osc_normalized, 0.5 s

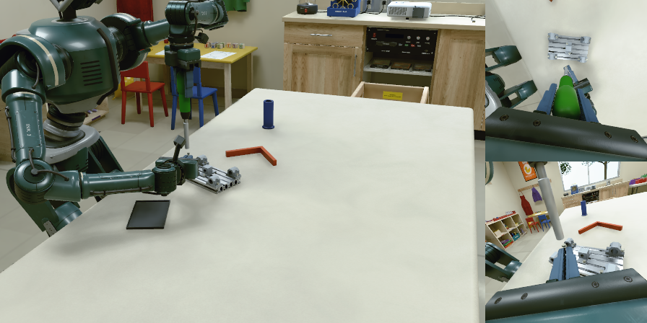R 387 -10 92, -19 97 -15, 98 19 1, 3. L 384 -3 292, 0 0 -100, 87 -50 0, 36. Base. Camera 1052 -1245 682, -34 85 -39, 93 37 -1

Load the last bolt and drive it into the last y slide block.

[0.003, -0.019, 0.052, -0.007, 0.005, 0.306, 0.99, 0.000, 0.000, 0.000, 0.000, 0.000, 0.000, 0.52, 0.000, 0.000, 0.000]
